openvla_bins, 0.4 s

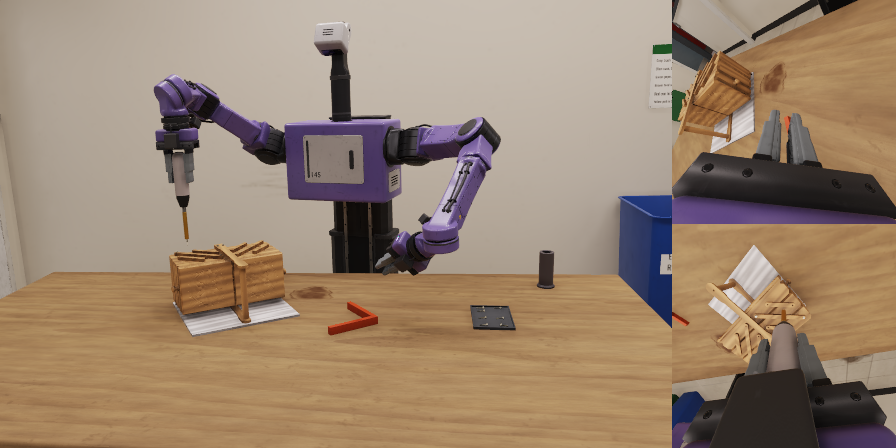R -392 -117 1560, 4 98 21, -99 1 15, 35. L 121 106 1541, -55 37 75, 72 66 20, 14. Base. Camera 1324, -4 -98 -21

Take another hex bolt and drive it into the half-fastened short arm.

122 137 131 128 128 128 4 179 145 118 60 195 154 38 128 128 128
